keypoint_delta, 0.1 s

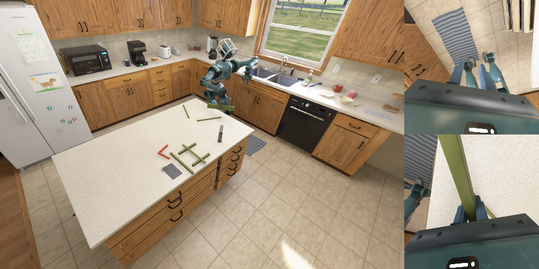R 259 1028 1747, 1 100 0, -17 0 -99, 17. L 584 901 2131, 0 100 0, -99 0 -17, 34. Base. Camera 1183, 3 63 77, 100 -4 0

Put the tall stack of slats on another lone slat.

R454501473492500481504500514 L500500500500499500500499500
